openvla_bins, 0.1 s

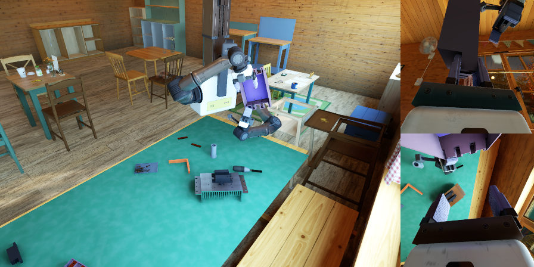R 237 -240 1211, 41 69 60, 88 -10 -47, 82. L 282 -143 1379, 18 -82 -54, -36 45 -82, 26. Base. Camera 1024, 0 -85 -53

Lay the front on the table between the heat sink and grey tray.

128 128 128 128 128 128 223 128 128 128 128 128 128 0 128 128 127
